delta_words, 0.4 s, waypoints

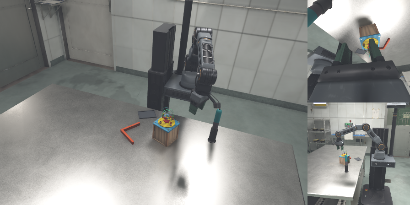R 242 614 913, -9 99 9, -69 1 -72, 52. Base. Camera 872, 3 54 84, 100 -5 0

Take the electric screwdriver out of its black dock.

R right 132 up 2 away 53 tipnear 13 ccw 10 tipright 14 B500500500
